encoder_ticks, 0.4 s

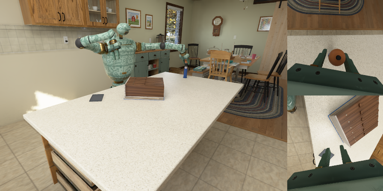R joints 124 59 -88 118 -126 111 -98, 509 -265 1054, 37 0 -93, 80 51 32, 31. L joints 110 58 -100 63 99 -110 131, 580 606 939, 0 53 -85, 100 -1 0, 53. Torso joints 229. Base. Camera 1827 -929 1240, -76 55 -35, 59 81 0
3462,2725,1047,3389,618,3314,927,31,3295,2706,912,2764,3173,794,3533,53,229,0,0,2048

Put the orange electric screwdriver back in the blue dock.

3461,2726,1047,3390,618,3313,928,31,3298,2707,914,2764,3176,790,3533,70,229,0,0,2048
